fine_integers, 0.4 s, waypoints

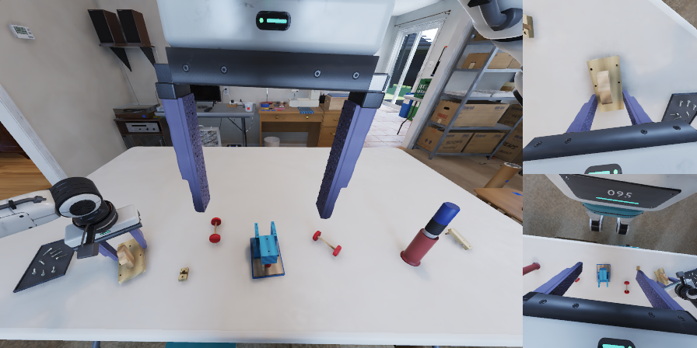R 309 -1 358, 0 4 -100, 4 100 4, 128. L 473 391 22, 22 14 -97, -56 83 0, 59. Base. Camera 159 1 491, 84 0 -54, 0 -100 0
30901,-149,35800,-562,-31399,-554,12800,47320,39108,2187,-8384,27650,1085,5913,0,0,0

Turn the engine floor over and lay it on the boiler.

35305,-853,36008,-5113,-29852,-5657,8800,46877,35163,6139,-9700,27741,-616,4913,6,-5,-6
